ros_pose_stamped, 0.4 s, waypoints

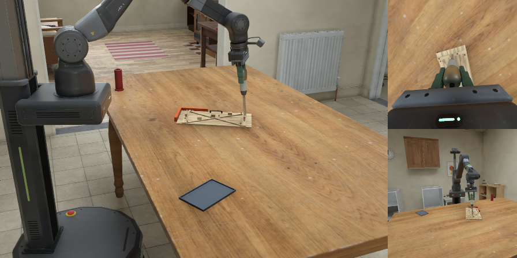R 704 106 953, 14 3 -99, -34 -94 -8, 34. Base. Camera 452 -1508 1420, 3 92 -39, 100 -3 0
pose: {position: {x: 0.7039, y: 0.1058, z: 0.9527}, orientation: {x: -0.982, y: 0.177, z: -0.066, w: 0.028}}
gripper: {position: 0.0342}
base: {forward: 0.0000, left: 0.0000, turn_left: 0.000}

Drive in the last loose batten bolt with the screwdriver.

pose: {position: {x: 0.7177, y: 0.0841, z: 0.9526}, orientation: {x: -0.984, y: 0.177, z: -0.019, w: 0.002}}
gripper: {position: 0.0014}
base: {forward: -0.0001, left: -0.0001, turn_left: 0.000}
